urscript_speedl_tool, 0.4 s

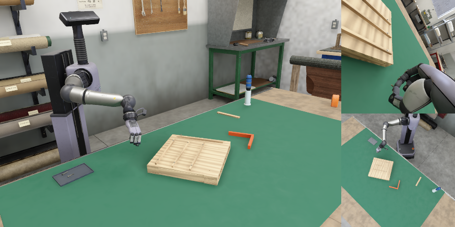R -184 564 1063, -15 99 -7, 44 0 -90, 0, tips 15 34 90, 16 45 91, 5 36 58, -8 35 51. Base. Camera 654, -2 37 93, 100 4 0

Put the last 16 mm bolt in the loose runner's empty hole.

speedl(in_tool([0.163, -0.030, -0.029, -0.10, -0.09, -0.49]), a=5)
rq_move(255)
set_thumb([0.000, 0.000, 0.000])
set_index([0.000, 0.000, 0.000])
set_middle([0.000, 0.000, 0.000])
set_ring([0.000, 0.000, 0.000])
set_base([0.000, 0.000, 0.000])
